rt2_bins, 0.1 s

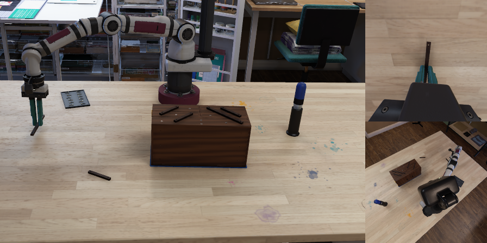R 258 -516 36, 8 -2 -100, 9 100 -1, 8. Camera 1669 -161 808, -87 9 -48, 8 100 4

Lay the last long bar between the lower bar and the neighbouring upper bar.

0 140 137 137 127 129 143 255
